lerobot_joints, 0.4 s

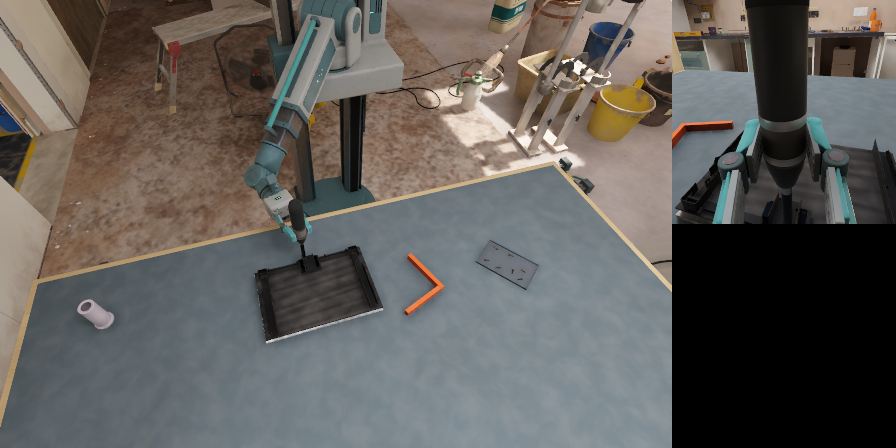R joints 42 60 36 36 107 -64 56, 610 -240 160, 95 30 1, 30 -95 0, 34. Torso joints 690. Base. Camera 1177 -277 909, -59 14 -79, 27 96 -3
{"j1.pos": 42.0, "j2.pos": 60.3, "j3.pos": 35.7, "j4.pos": 35.6, "j5.pos": 106.6, "j6.pos": -64.4, "j7.pos": 56.1, "grip.pos": 35, "t1.pos": 690.0, "forward.pos": 0.0, "left.pos": 0.0, "turn_left.pos": 0.0}

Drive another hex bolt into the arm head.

{"j1.pos": 38.7, "j2.pos": 65.2, "j3.pos": 22.9, "j4.pos": 22.8, "j5.pos": 102.2, "j6.pos": -57.1, "j7.pos": 50.7, "grip.pos": 0, "t1.pos": 690.1, "forward.pos": 0.0, "left.pos": 0.0, "turn_left.pos": 0.0}
